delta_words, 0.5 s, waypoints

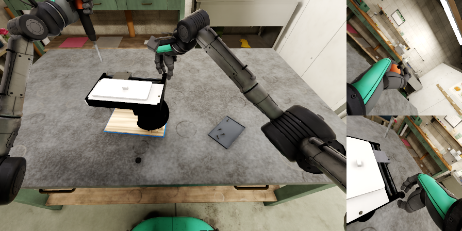R -29 318 474, -3 100 5, -56 -6 83, 30, tips 15 24 124, 24 69 125, 6 70 126, -10 40 66, -21 39 60. L -216 92 548, 86 -7 51, 52 8 -85, 0, tips 36 -64 103, 20 -36 70, 5 -35 70, -9 -32 64, -22 -32 60. Base. Camera 531, 0 77 64, 100 0 0

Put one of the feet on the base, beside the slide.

R right 2 up 35 near 2 tipaway 0 close 1t500500500i500500500m500500500r500500500l499500500 L up 1 near 1 tipaway 0t499499499i501490486m500492488r500487491l501492490 B500500500
